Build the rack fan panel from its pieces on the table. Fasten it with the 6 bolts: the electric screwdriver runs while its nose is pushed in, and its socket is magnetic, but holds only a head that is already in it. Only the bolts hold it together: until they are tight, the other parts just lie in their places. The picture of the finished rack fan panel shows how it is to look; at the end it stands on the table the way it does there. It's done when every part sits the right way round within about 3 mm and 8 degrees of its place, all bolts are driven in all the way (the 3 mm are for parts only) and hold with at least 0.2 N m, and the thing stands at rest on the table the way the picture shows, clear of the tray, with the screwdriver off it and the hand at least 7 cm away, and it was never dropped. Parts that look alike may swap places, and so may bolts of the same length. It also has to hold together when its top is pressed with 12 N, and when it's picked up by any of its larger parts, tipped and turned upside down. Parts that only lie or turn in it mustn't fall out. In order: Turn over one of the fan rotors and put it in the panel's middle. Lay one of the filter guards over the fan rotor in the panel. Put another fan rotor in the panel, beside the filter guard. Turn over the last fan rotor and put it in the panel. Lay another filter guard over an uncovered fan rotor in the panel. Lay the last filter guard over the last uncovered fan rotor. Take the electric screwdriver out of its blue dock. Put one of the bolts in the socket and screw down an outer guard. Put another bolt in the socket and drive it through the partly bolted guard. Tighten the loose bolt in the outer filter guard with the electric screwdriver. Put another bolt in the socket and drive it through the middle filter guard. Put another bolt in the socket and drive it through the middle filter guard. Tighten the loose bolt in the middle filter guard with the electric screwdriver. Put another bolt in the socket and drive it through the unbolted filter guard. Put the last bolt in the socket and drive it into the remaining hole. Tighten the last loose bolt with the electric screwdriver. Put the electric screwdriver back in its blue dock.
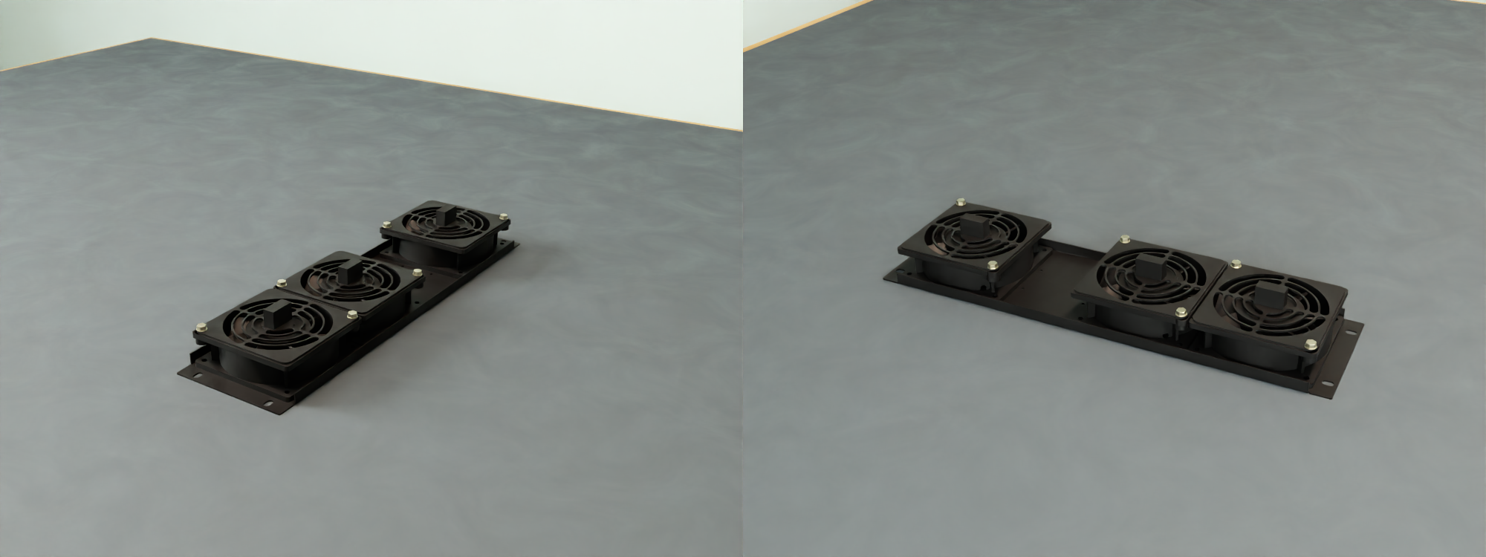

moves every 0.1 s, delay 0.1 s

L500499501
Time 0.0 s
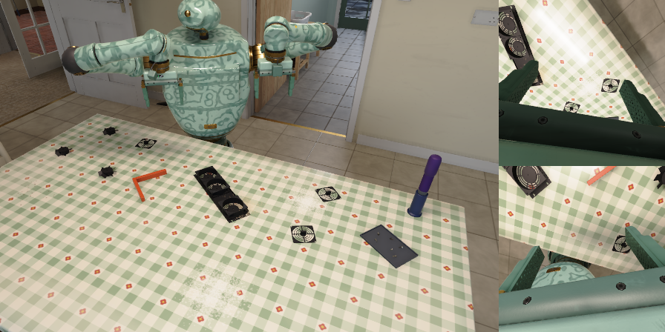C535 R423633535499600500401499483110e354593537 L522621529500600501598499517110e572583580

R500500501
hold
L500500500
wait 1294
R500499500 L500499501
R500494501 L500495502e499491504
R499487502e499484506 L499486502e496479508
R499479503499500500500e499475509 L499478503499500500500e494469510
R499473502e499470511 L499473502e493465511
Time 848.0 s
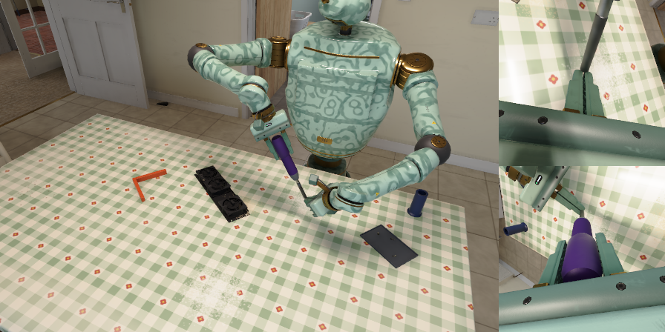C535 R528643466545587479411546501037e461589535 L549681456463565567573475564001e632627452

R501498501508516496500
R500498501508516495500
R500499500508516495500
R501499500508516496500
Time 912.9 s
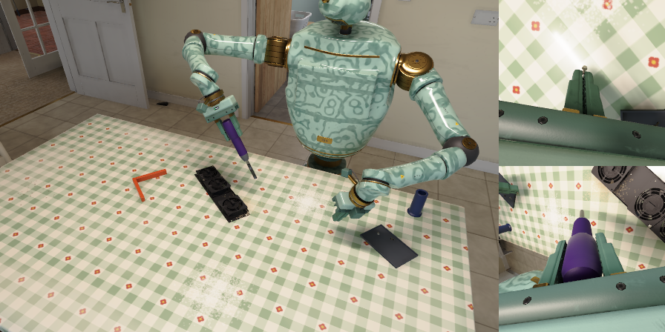C535 R495643491543586474411546505037e450586574 L567688448465587535589518543002e654630456

R540492471495486503500 L479499516523471498500e495510502
R540491469495486503500e509486452 L481497513522475499500
R540492470495487503500 L485499512520478499500
R540490471494487503500 L487495509515482500500
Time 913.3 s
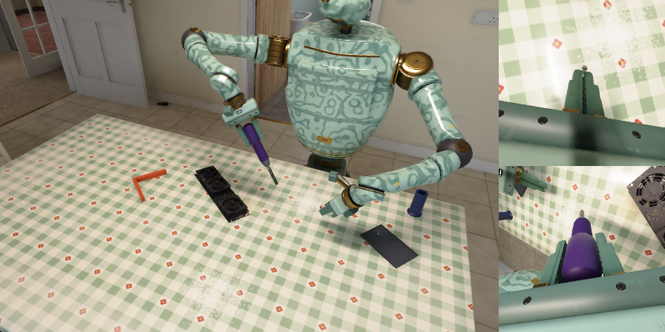C535 R512640478544587477410542484037e454580553 L559687453452574546565496576002e652633457

R538493473494487502500e517493458 L488498510512486499500
R531497477495490502500 L486495509508491500500e498506499
R523503484497494501500e512500475 L486494510504496500500
R514507491 L489494508
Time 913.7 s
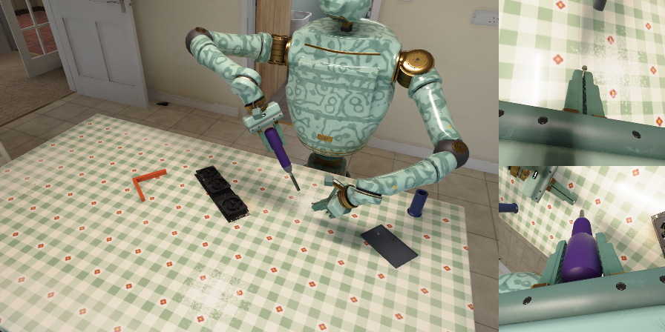C535 R527640468545587479413537468037e461580538 L553687458445569548553484583002e650636458

R507504495499499500500 L493490504500499500500
R503504500 L498496504
L499498501
hold
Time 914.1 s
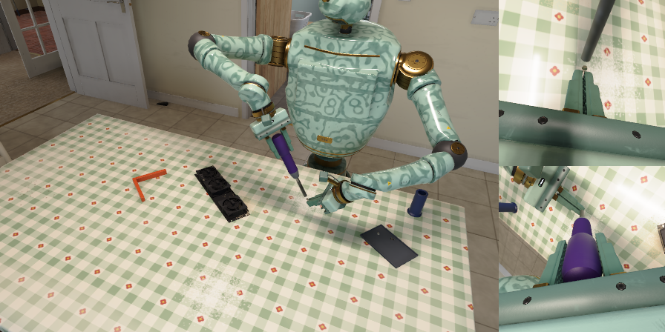C535 R529642467545587479413537467037e462580536 L551684459445569547552484584002e649635457

R500499501499500499500
R500498501
hold
hold
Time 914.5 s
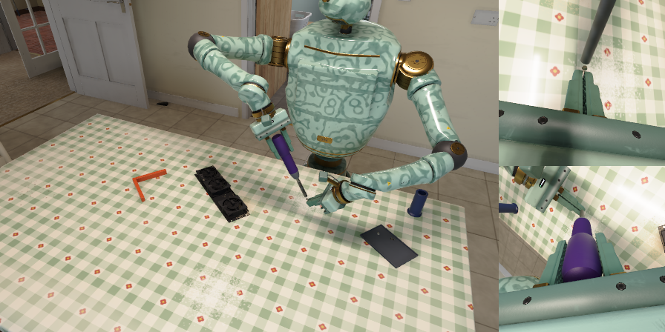C535 R528642467545586478413537467037e462580536 L551684459445569547552484584002e649635457

hold
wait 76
L500498500
L500496499
L500495498
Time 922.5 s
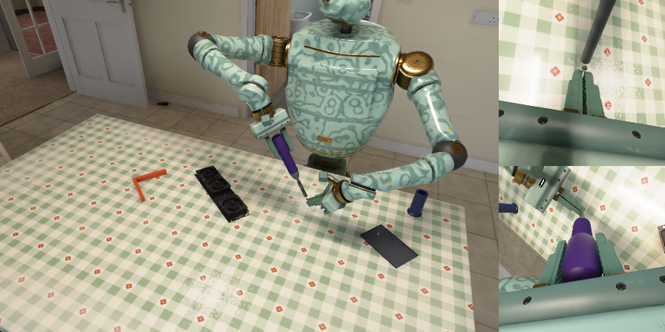C535 R528642467545586478413537467037e462580536 L551684458445569547552484584002e649634457

L499494498
L498494498
L498495500
hold
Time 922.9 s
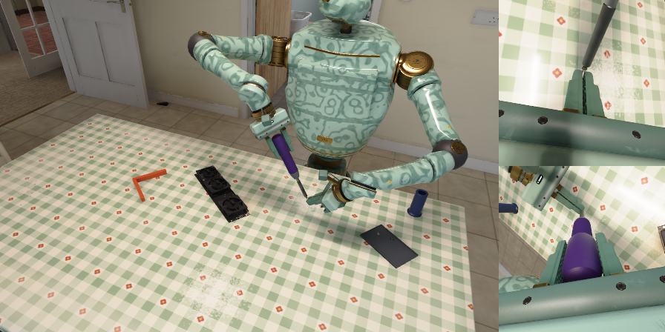C535 R528642467545586478413537467037e462580536 L550681458445569547552484584002e649633456

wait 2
L500498501
L500497500
L500498499
L500499500
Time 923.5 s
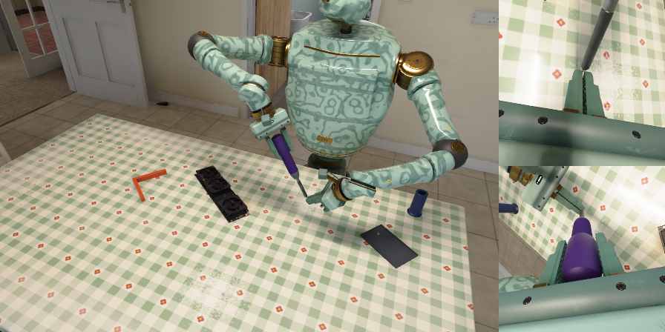C535 R528642467546586478413537467037e462580536 L550681457445569547552484584002e648633456

L500499503
hold
L499499500
L499498499
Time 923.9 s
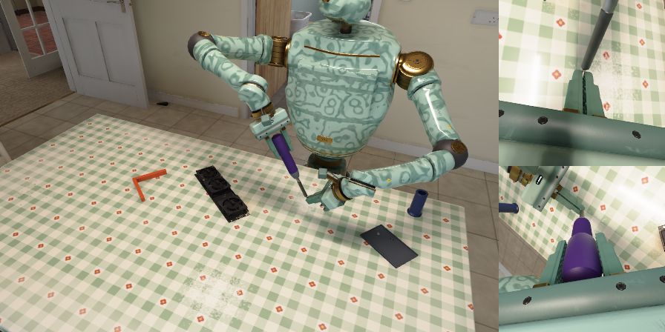C535 R528642467545586478413537467037e462580536 L550681458445569547552484584002e648633456

L501497500
L501498501
L499499502
hold
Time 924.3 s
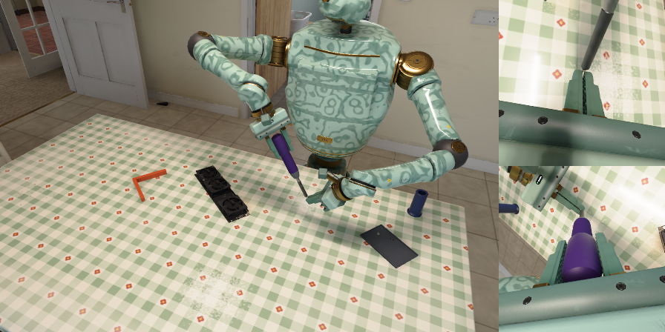C535 R528642467546586478413537467037e462580536 L550681458445569547552484584002e648633456

L499498501
R501500500502504499500 L500497500
R501500500506511497500
R500501500508515496500 L500498500500500501500
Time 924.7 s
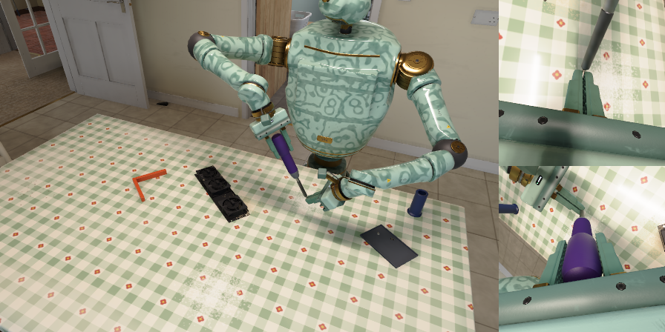C535 R528642467546586478412539472037e462579536 L550681458445569547552484584002e648633456

R500500501508516496500
R501500501508516497500
R501500501509515497500
R501500501509516496500e504490498
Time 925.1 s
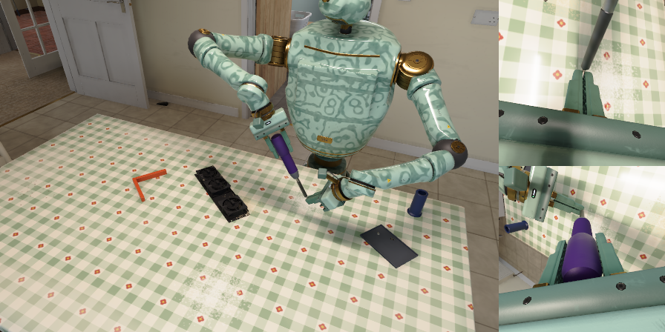C535 R528642467545586478411546498037e462577536 L550681458445569547552485584002e648633456

R501500501509516496500 L500498501e501502499
R501500501508515497500
R500500501508515496500
R500498500508516497500
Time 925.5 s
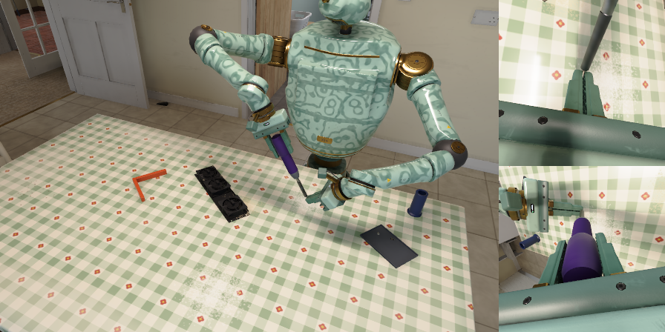C535 R528642468546586479418550528037e463574536 L550681458445569547552485584002e649633456

R501499502509516497500e505489497
R501499501509516496500 Le500501501
R500499501508515496500e505491498
R500502501509515496500e503495499
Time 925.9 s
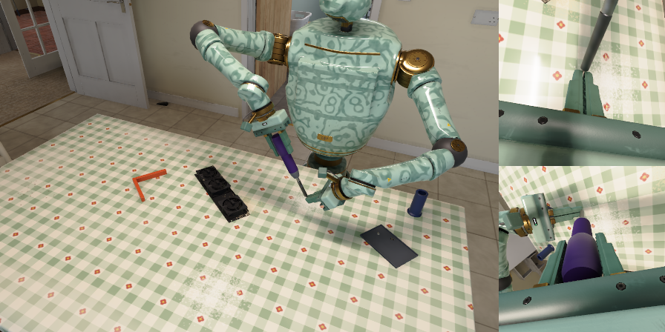C535 R528643468546586479431549554037e465571535 L550681458445569547553484584001e648634456

R500497500508516497500e502497499
R501500502509516496500
R500498501509515496500e501500499
R501499501504507499500e498506500
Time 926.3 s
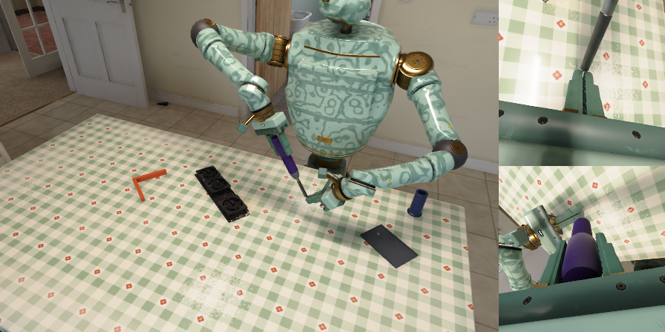C535 R528642468545587479447545572037e465570535 L550680458445569547553485584001e648634456

R501499501497494502500 L500499500
R500498501495490502500
hold
hold
